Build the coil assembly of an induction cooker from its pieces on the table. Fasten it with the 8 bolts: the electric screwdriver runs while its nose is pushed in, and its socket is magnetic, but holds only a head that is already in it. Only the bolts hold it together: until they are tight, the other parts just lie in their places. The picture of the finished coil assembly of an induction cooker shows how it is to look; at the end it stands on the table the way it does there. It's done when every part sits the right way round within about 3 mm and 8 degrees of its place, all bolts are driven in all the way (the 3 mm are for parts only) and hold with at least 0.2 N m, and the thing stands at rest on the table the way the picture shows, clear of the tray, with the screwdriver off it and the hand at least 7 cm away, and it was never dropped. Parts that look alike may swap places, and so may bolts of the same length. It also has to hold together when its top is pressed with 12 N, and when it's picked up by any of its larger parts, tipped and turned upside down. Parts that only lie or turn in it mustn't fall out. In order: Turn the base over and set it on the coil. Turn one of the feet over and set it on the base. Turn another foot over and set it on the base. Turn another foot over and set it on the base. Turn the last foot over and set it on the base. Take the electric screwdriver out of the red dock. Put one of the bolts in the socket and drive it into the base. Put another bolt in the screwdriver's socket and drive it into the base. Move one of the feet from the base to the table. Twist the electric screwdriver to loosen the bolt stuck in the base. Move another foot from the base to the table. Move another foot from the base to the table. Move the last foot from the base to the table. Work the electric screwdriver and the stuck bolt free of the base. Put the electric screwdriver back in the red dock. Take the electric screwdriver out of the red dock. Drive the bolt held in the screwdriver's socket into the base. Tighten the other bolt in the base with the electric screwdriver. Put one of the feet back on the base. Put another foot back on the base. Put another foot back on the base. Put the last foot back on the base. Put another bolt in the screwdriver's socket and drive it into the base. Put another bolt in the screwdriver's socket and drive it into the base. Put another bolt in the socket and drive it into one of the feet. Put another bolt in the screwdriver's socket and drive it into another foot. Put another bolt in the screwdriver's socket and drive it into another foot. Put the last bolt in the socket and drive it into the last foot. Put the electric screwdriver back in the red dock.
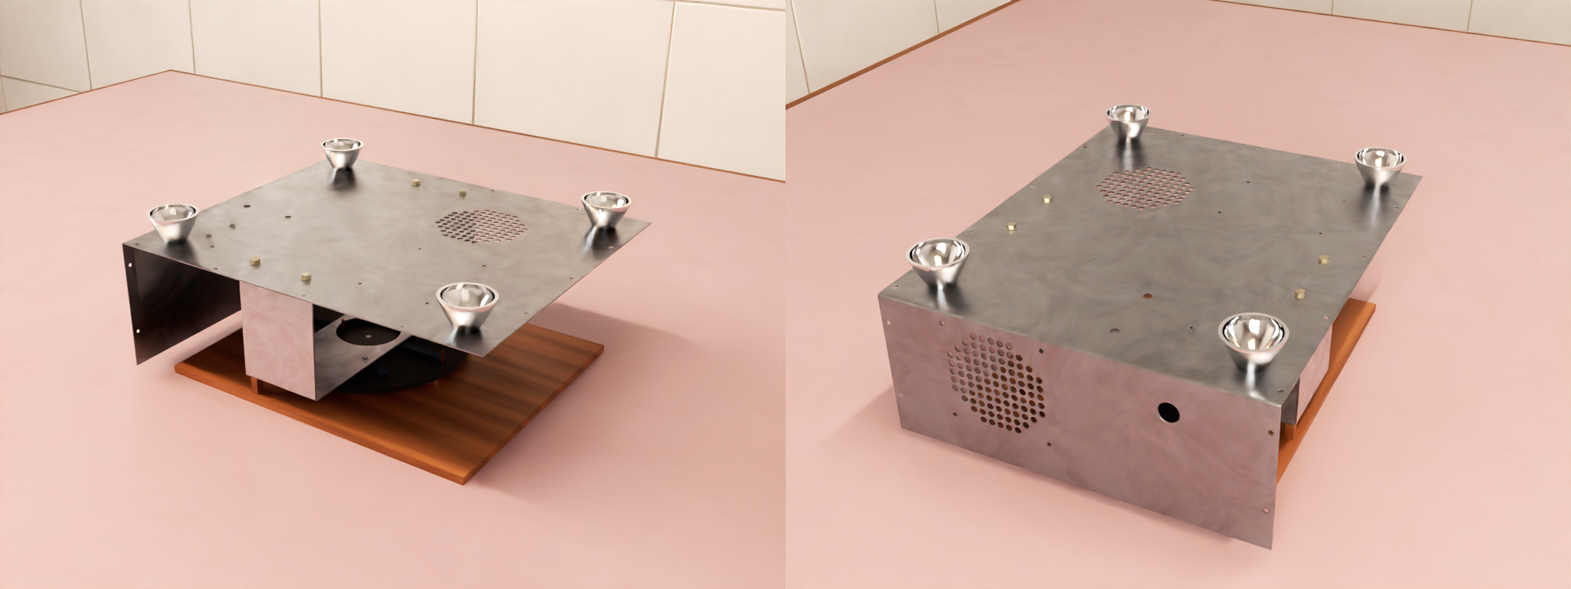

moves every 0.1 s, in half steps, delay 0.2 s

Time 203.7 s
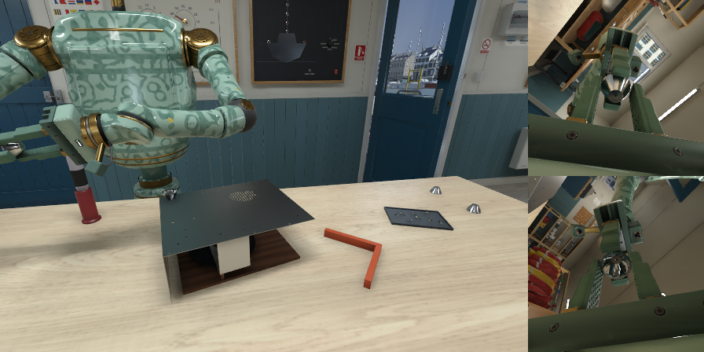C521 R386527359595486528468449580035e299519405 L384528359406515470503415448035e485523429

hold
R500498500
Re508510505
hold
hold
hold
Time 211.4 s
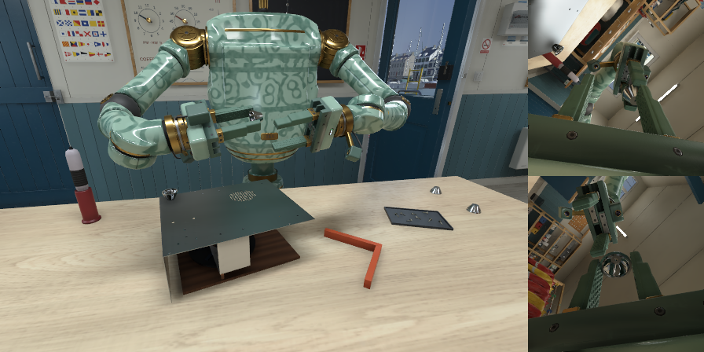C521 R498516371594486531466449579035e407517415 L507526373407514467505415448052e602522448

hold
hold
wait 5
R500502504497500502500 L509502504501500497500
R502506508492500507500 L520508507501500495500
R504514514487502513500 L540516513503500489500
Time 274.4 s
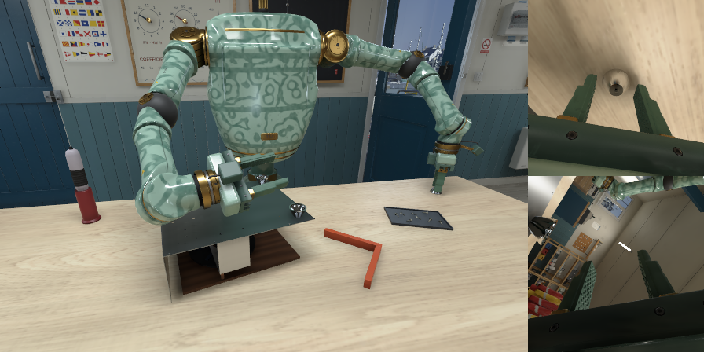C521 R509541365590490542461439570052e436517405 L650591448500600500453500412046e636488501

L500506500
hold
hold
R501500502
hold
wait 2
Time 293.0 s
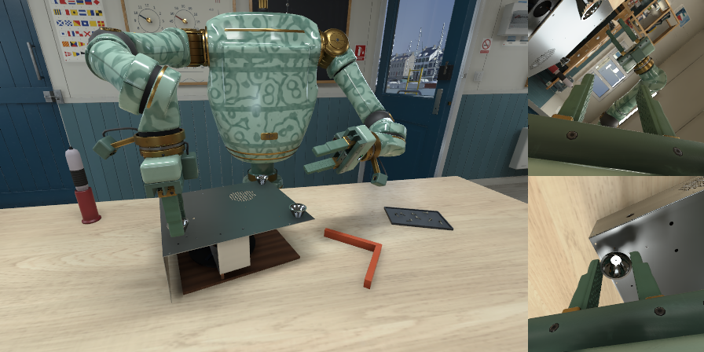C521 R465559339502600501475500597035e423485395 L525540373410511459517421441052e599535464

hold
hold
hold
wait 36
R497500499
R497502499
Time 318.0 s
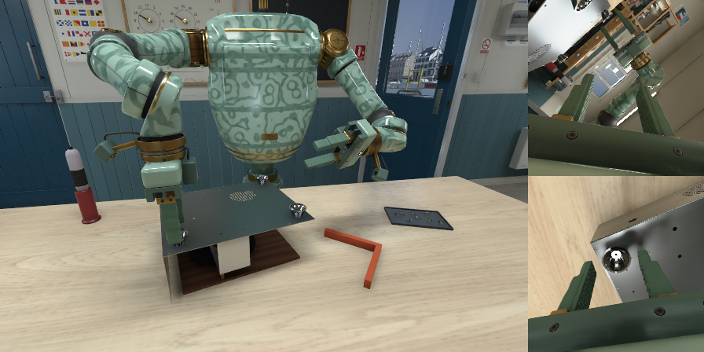C521 R464558338501600500475500597052e422484395 L526536373410511459517421441052e601533464

hold
hold
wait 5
B500500498
B499498489
B498494473
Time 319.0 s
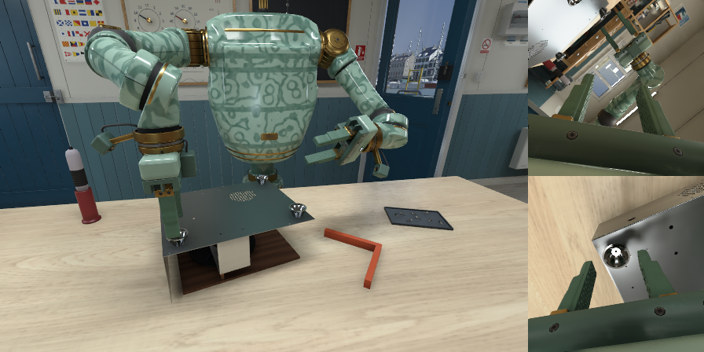C521 R464556339501600500475500597052e421483395 L526535373410511459517421441052e602533463

B496491457
B495489445
B494488438
B494488438
B495489443
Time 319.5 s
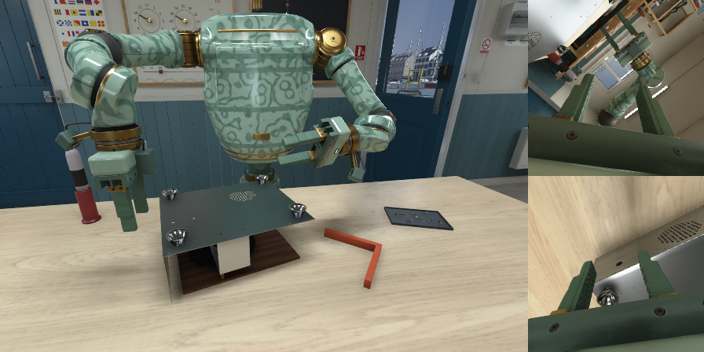C521 R437556346501600500489500599052e400483411 L502535372404511473509421440052e589533447

B496491454
B497494470
R504498500 B499497486
hold
hold
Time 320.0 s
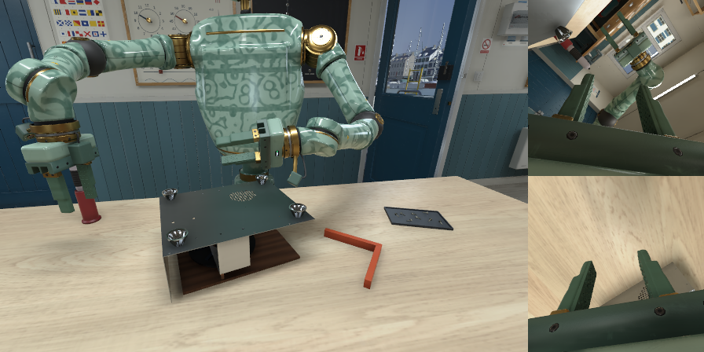C521 R407557360501600500506500600052e384483427 L476534374401511489498421439052e577533436

hold
hold
hold
hold
hold
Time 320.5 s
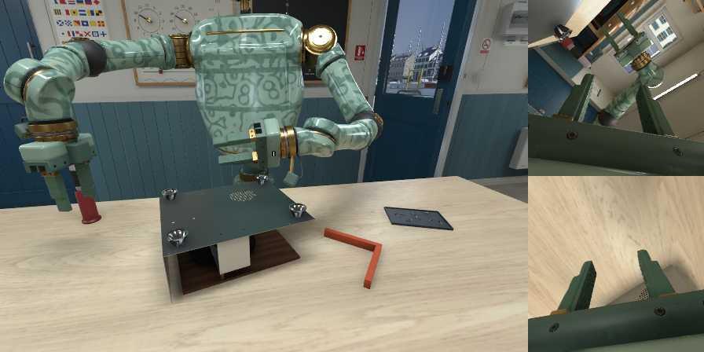C521 R407556360501600500506500600052e385483427 L476535374401511489498421439052e577533436

hold
hold
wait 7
R501498502500500500508
R495496508
R489490516501502502500
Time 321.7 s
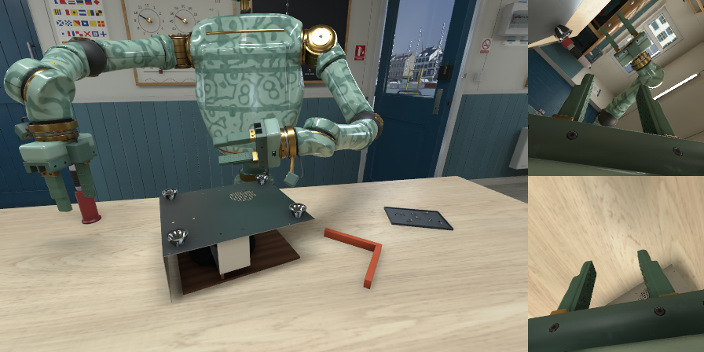C521 R408556360501600500506500600060e385483427 L476535374401511489498421439052e577533436

R479480531500504504500
R467470546501508506500
R457464561502510508500
R452462571503510510500
R449458575503510510500
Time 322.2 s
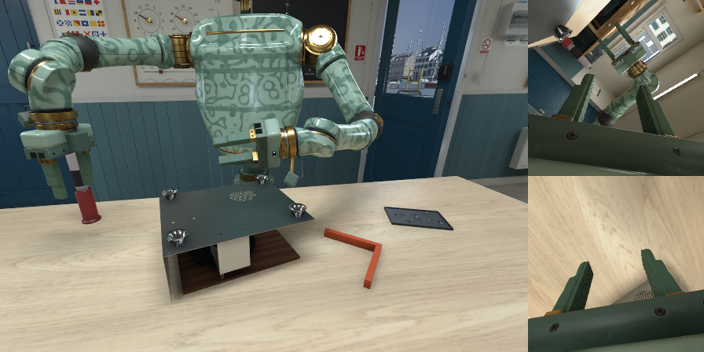C521 R400550370496600501511500599060e374478434 L476535374401510489498421439052e577533436

R447456578503510510500
R444454578503510510500
R442454574504512511500
R444454571504512511500
R451454569503510510500
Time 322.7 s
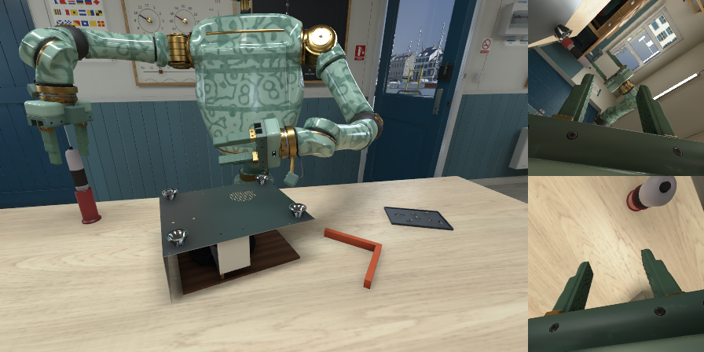C521 R385538390487599503521500598060e360470452 L476534374401510489498421439052e577533436

R458466558502508508500
R464486545504506507500
R474506527503504505500
R488518512
R496516505
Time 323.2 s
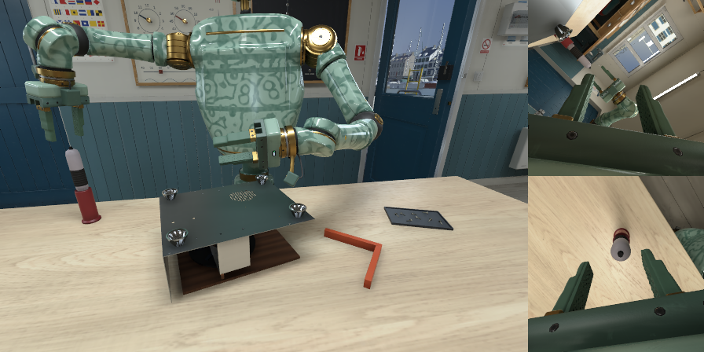C521 R374533404480598505528500596060e353468465 L476535374401511489498421439052e577533436

R498506501
hold
hold
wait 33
R501502502
R499508503
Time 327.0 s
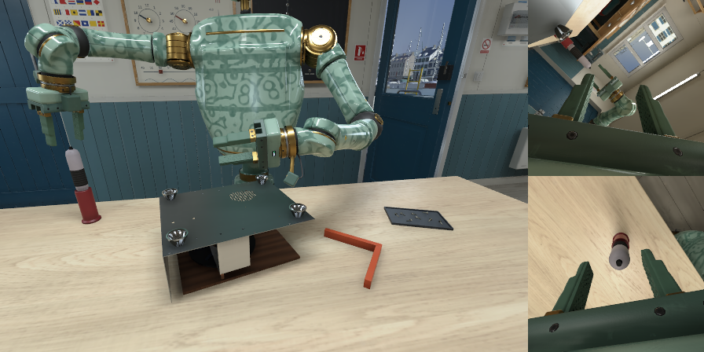C521 R374535404480598506528500596060e353468465 L476535374401511489498421439052e577533436

R499518503
R500534504
R501544502
R501548502
R501550502
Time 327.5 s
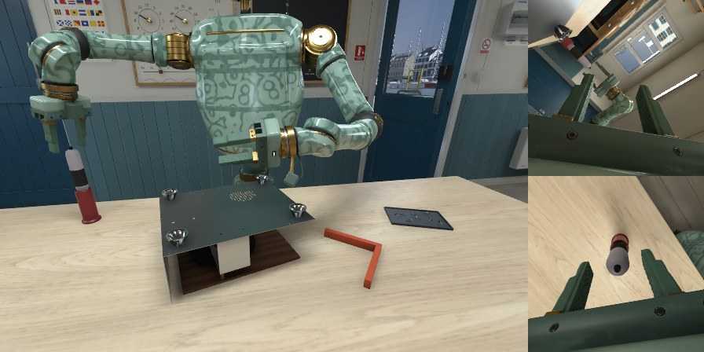C521 R374542405480598506528500596060e353471465 L476535374401511489498421439052e577533436

R501550502
R500544500
R500534500
R500522500
R501510502
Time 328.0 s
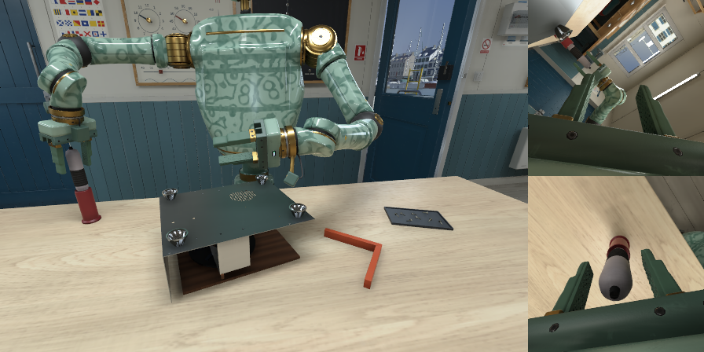C521 R374555405480598506528500596060e354476462 L476535374401511489498421439052e577533436

R501502502499500498460
R500498500500500500460
R500498500500500500460
R501498502500500500490
R501498502500500500490
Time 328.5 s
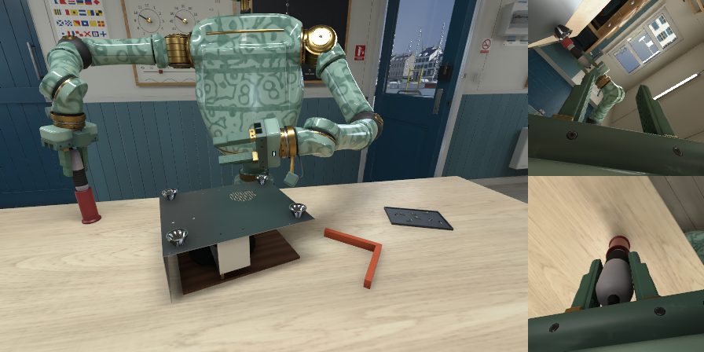C521 R374556405480598506528500596031e354477462 L476535374401511489498421439052e577533436

R501498502500500500490
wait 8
Re498522508
hold
hold
hold
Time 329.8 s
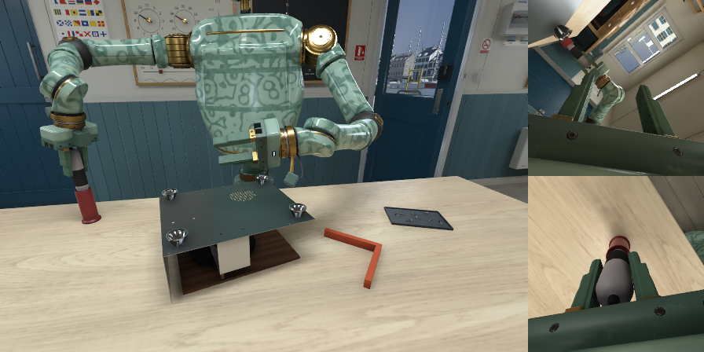C521 R374556405480598506528500596031e354479463 L476535374401511489498421439052e577533436

hold
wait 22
R501488502
R504474502
R501452502
R499434503
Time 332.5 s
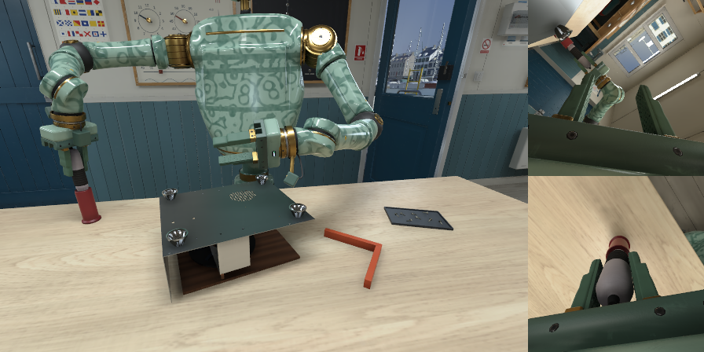C521 R374554405481598506528500596031e354478464 L476535374401511489498421439052e577533436

R500426500
R499428498
R499430498
R501430497
R501426497
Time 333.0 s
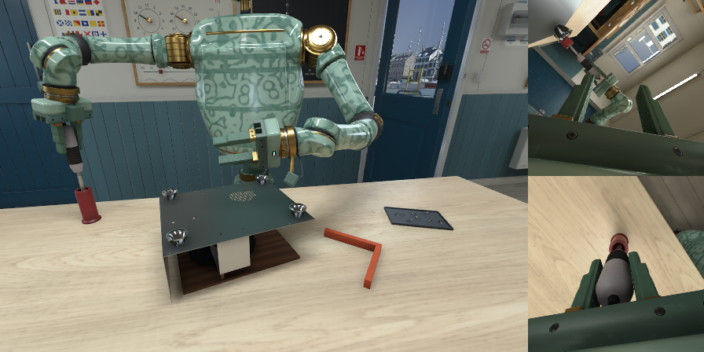C521 R374535405481598506528500596031e353472466 L476535374401511489498421439052e577533436

R503426498
R503440501
R503462501
R500480500
hold
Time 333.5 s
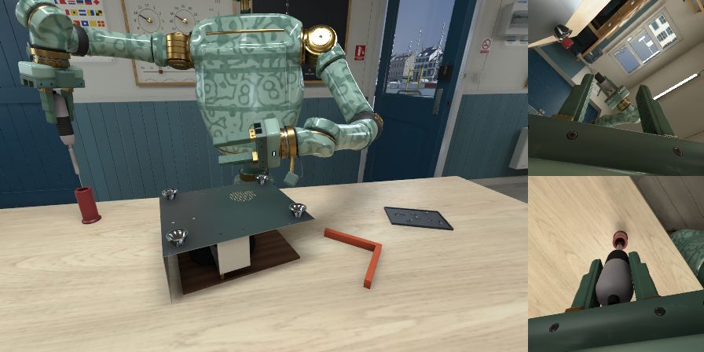C521 R374519404481598506528500596031e353466467 L476535374401511489498421439052e577533436

hold
hold
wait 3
B500501505
B502504519
B503507537
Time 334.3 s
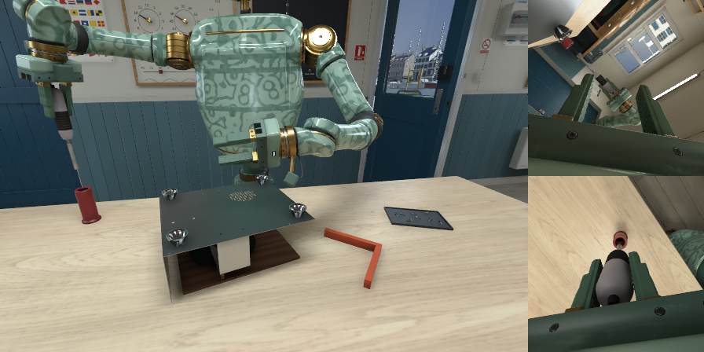C521 R374518404480598506528500596031e353466466 L477535374401511489498421439052e578533436

B504509550
B505511557
B505511559
B504510555
B503508543
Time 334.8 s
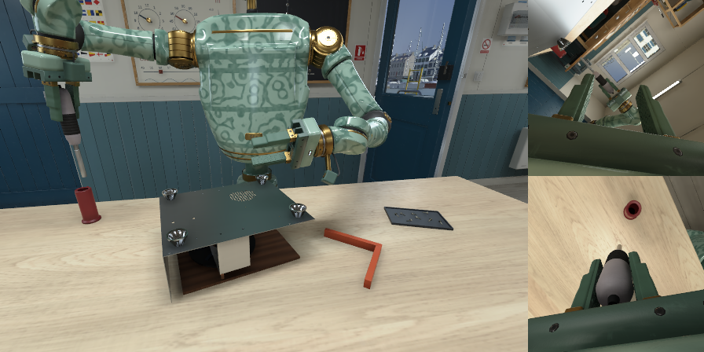C521 R399518381480598502509500600031e367466438 L506535371405511470510421440052e593533451

B502505526
hold
hold
hold
hold
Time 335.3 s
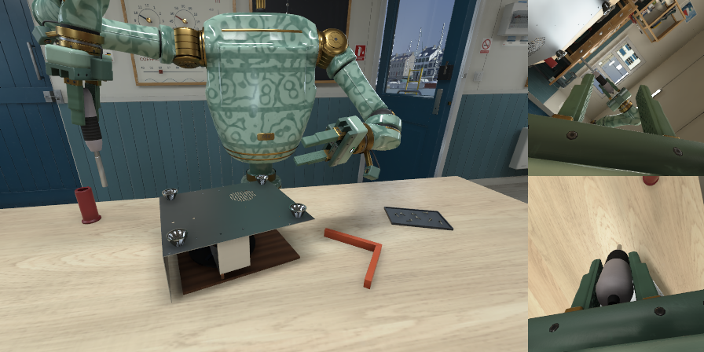C521 R412518373479598500500500600031e375466427 L519535372408511462515421441052e599533459

hold
hold
hold
hold
hold
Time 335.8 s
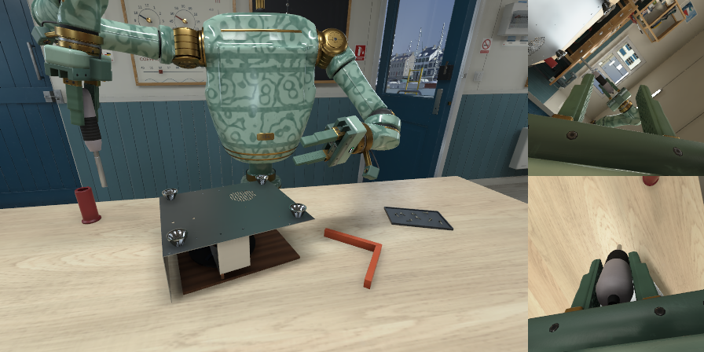C521 R412518373480598500500500600031e375466427 L519535372408511462515421441052e599533459

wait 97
L501500502500500500460
L505502501504500500460
L512504504511498498460
L520510507519498496500
L527518510525496495500
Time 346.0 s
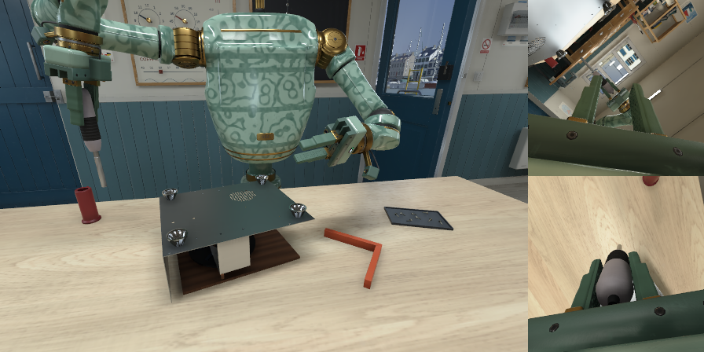C521 R412518373480598500500500600031e375466427 L520535372408512462515422439011e600532459

L531520512531496493500
L533522515533494492500
L535524516534492491500
L535522516535492493500
L534522514534490491500
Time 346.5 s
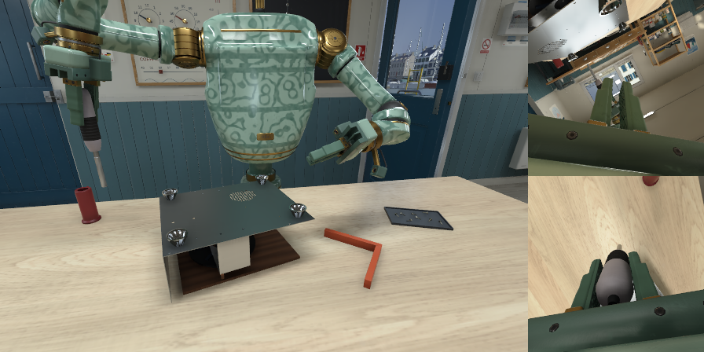C521 R412518373480598500500500600031e375466427 L528541376412529463515443419010e610524461

L533524515533490492500
L534524517533488492500
L536522518533488492500
L537522515532486490500
L537522515532486490500
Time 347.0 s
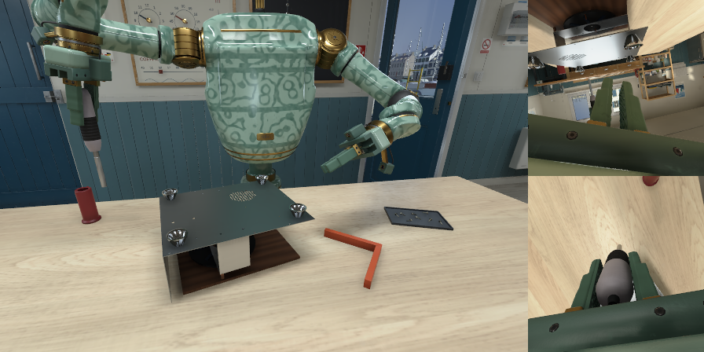C521 R412518373480598500500500600031e375466427 L537547380418545466521468408010e617516462

L537524515532484490500
L537526515532482490500
L535524516529482490500
L536522518529482490500
L537522515529480490500
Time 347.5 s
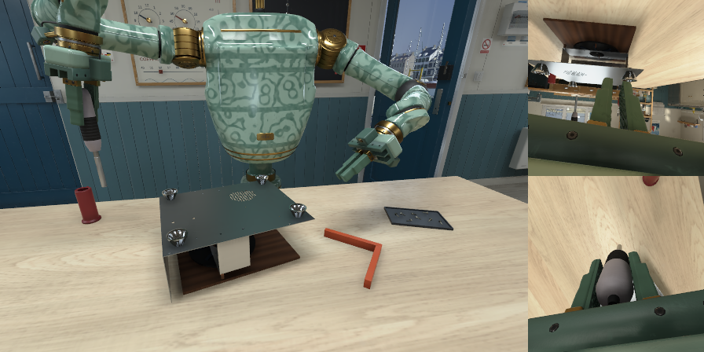C521 R412518373480598500500500600031e375466427 L548555384429563470536496407010e622509463

L538524517528480488500
L537522515526480489500
L536520513526478489500e510478497
L537522515525476487500
L537524515525476487500
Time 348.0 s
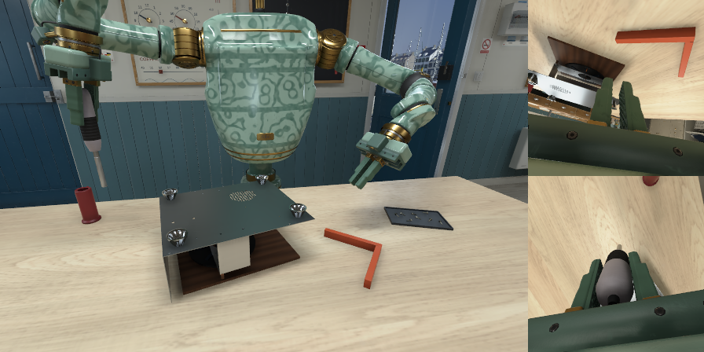C521 R412518373480598500500500600031e375466427 L558561388440576475552514416010e625504464

L539524514525476487500
L541522515522476487500
L540522516520474486500
L539520519520472486500
L539520519520474486500
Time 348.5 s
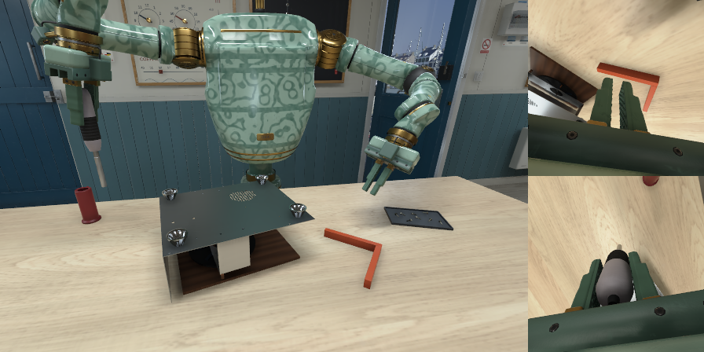C521 R412518373480598500500500600031e375466427 L569567392455587481573524436010e627500464

L538522517520474486500
L538522517519472484500
L538520517517472485500
L539520519516472484500
L539522519516470484500
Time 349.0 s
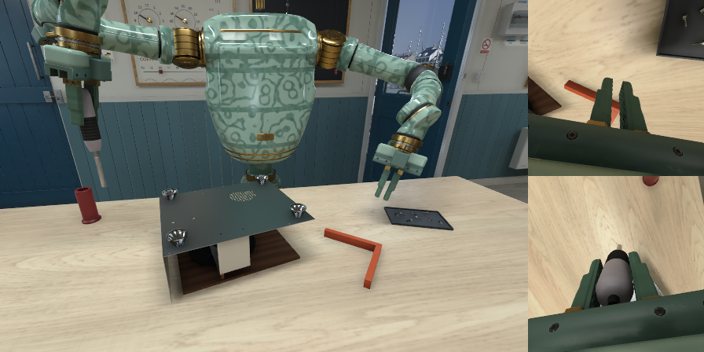C521 R412518373480598500500500600031e375466427 L580574397473596488591521465010e627499464

L540520516513470483500
L540518516511470484500
L541516515510470482500
L539520514510472482500
L532528511510476485500
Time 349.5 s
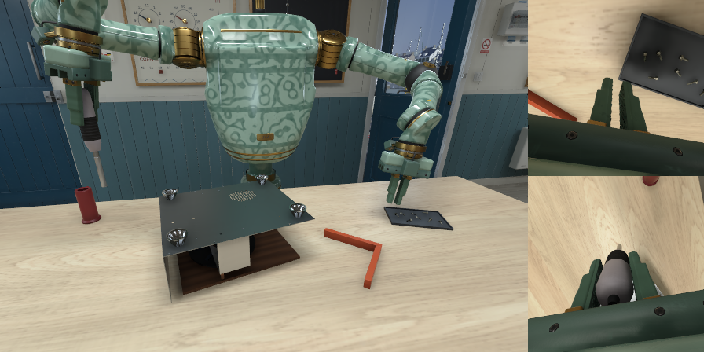C521 R412518373480598500500500600031e375466427 L591579402491599495599509495010e627499464

L524534509504482488500
L515534505502490492500
L505528504501496497500
L501514502
L500502500
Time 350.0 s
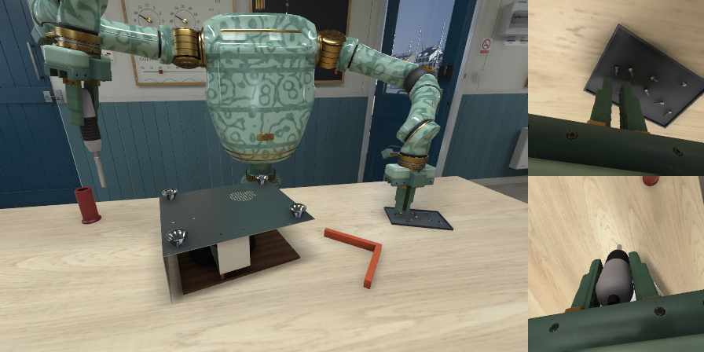C521 R412518373480598500500500600031e375466427 L597587403501600500600500510010e625502462

hold
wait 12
L497504502
L495508503
L497510502
L498510501
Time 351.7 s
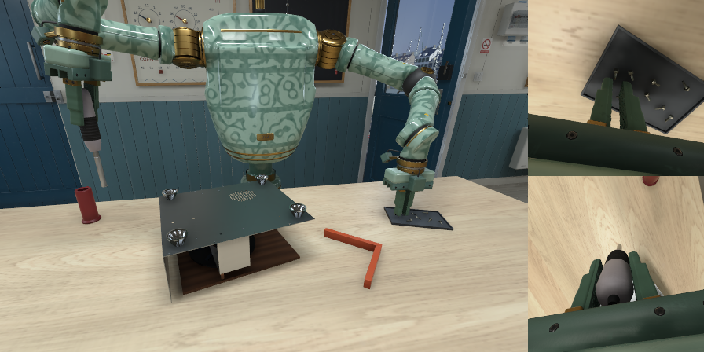C521 R412518373480598500500500600031e375466427 L596589404500600499600500510010e625503462

L498510501
L499506503
L501502502
L501502502500500500497
hold
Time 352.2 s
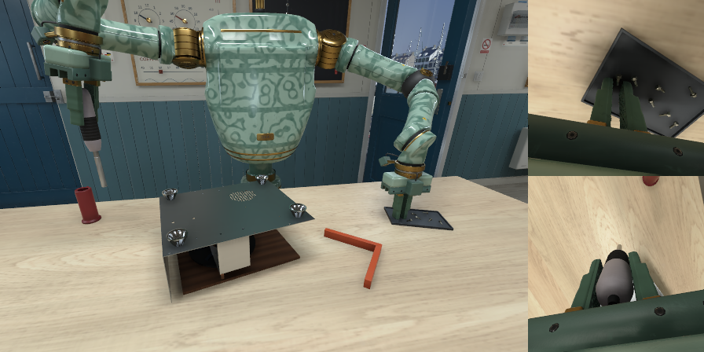C521 R412518373480598500500500600031e375466427 L596591404500600499600500510011e624504462

L503502501500500500497
hold
hold
hold
hold
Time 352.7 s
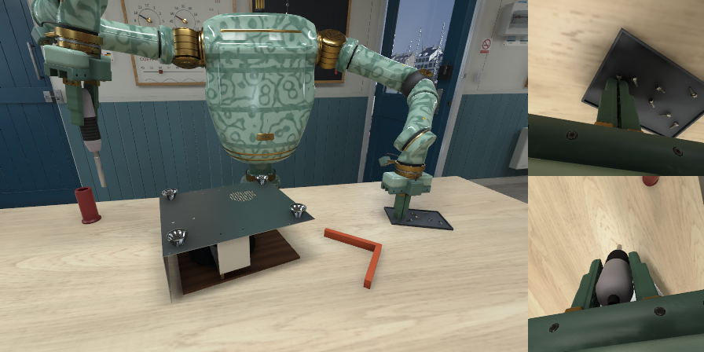C521 R412518373480598500500500600031e375466427 L596591404500600499600500510002e624504462

L501502502500500500506
hold
hold
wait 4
Le496516509
hold
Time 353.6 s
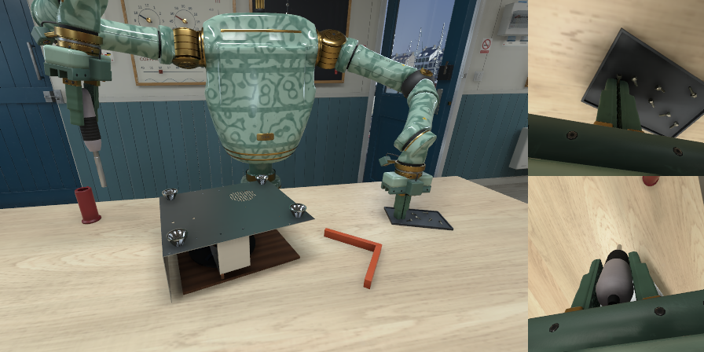C521 R412518373480598500500500600031e375466427 L596591404500600500600500509002e624504462

hold
hold
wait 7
L500500500500500500490
L500490500
L498478501500498500500
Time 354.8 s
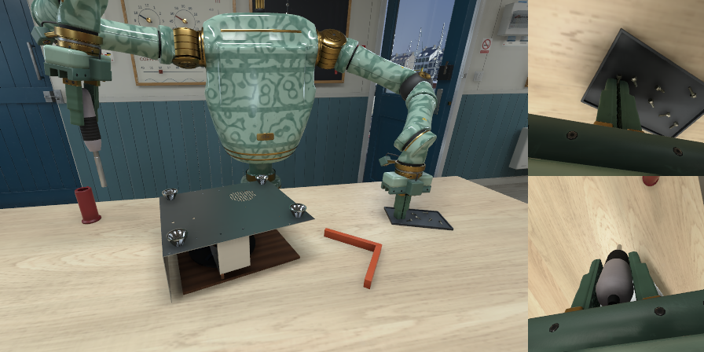C521 R412518373480598500500500600031e375466427 L596591404500600500600500510002e624506463

L488474500500488504500
L479474496503480510500
R509496504499500498500 L470476492505474513500
R523496507500500496500 L464478494505470516500
R545496513499500491500 L459480494505468516500
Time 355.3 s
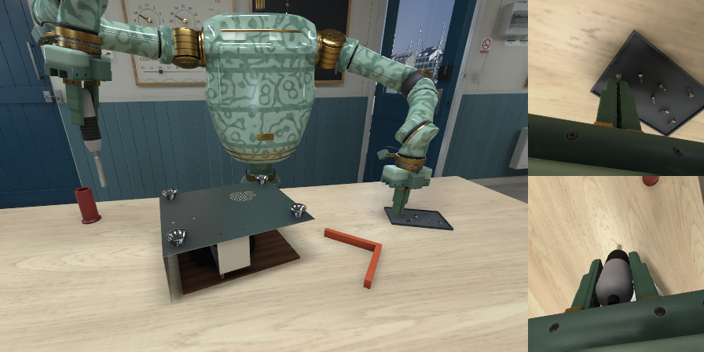C521 R413518373480598500500500600031e375466427 L592585403494600501597505523002e625503462

R567494518498500485500 L458482492508470516500
R585498521498500480500 L456486493509470515500
R596504524498500478500 L454486497509468515500
R603508524498500478500 L453488495511468514500
R605512523498500478500 L454490493511470514500
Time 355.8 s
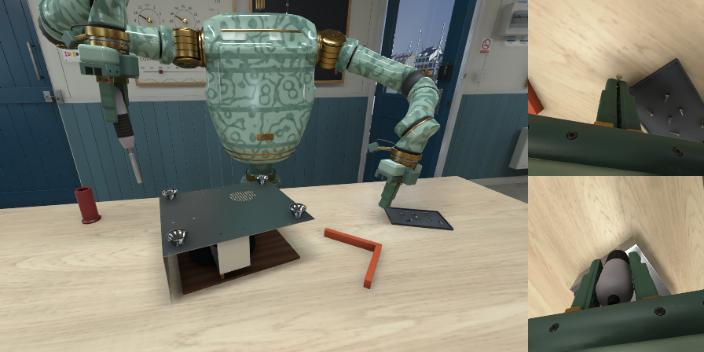C521 R435519379496600499501501600031e378468423 L579580401477597504582517555002e623504460

R601518521498500478500 L454488493511470514500
R601522521497500479500 L454486493514470515500
R601522521497500479500 L454486493515472514500
R604522522497500476500 L454486493515472514500
R603520524497500476500 L455484492515470514500
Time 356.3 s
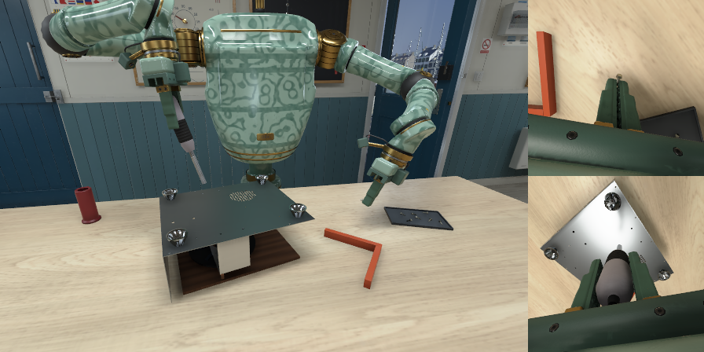C521 R463525385516599496501504600031e386474414 L566577398462592508560518578002e620506455

R603518527498500478500 L455484492515470514500
R604518526498500478500 L456484493517472513500
R604520526498500478500 L455486492517474513500
R604520526496500477500 L455488492519474512500
R603518524496500477500 L455488492519474512500
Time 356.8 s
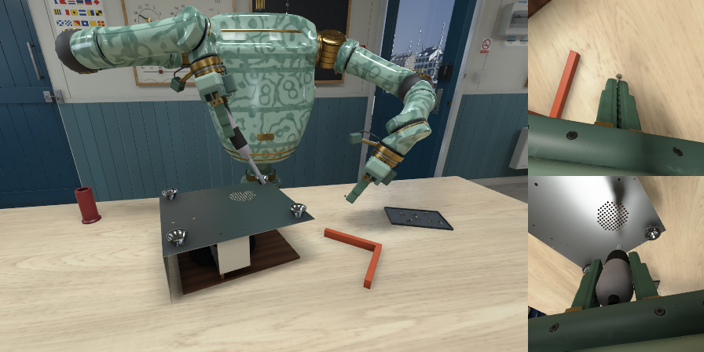C521 R491531392536593495502505600031e399485405 L553573396448585510534509593002e617507451

R592518522498500480500 L458488492519476512500
R581520519499500482500 L464490494518478510500
R556520511 L475492497513484506500
R530518508 L483494499508490505500
R512510504 L491496501
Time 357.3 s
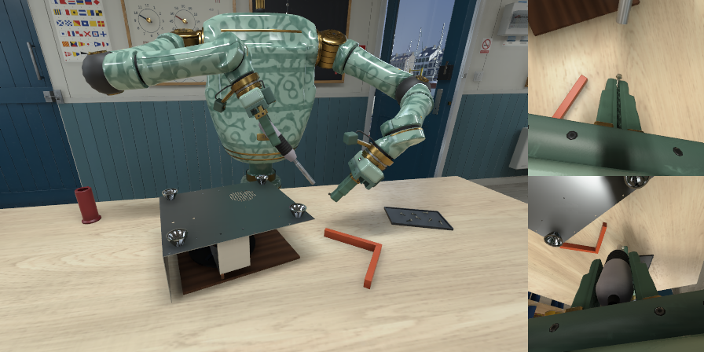C521 R512536396548588493503506600031e413496401 L544571394439579512516497599002e613509447

R503502501499500498500
L500498500500500500500
hold
hold
hold
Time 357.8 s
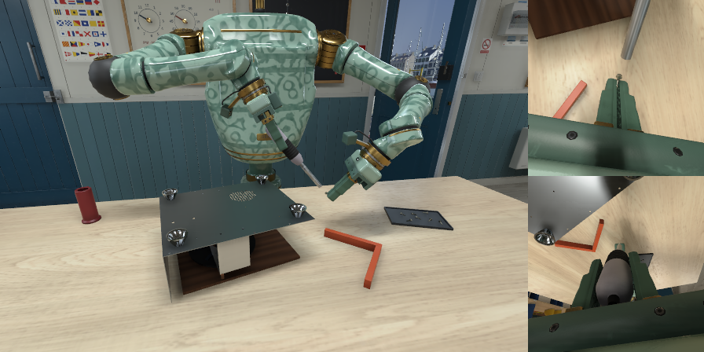C521 R513538397548587493503506600031e415497401 L543570394438578512514496599002e613509447

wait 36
R503500501
R504502500
R506506499
R509508499
R510508501
R508508502
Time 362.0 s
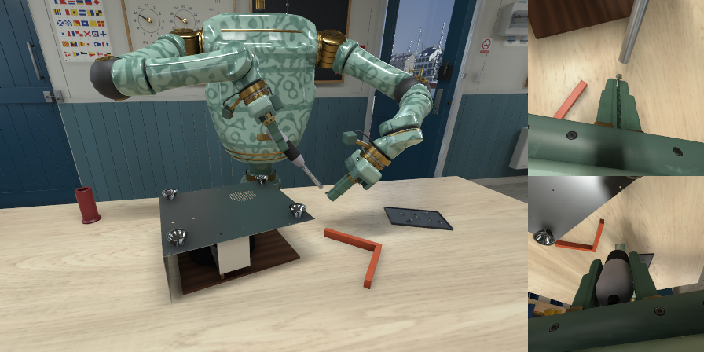C521 R514539396548587493503506600031e416498401 L543570394438578512514496599002e613509447

R505506501
R504504500
R504502500
R503500501
R503500501
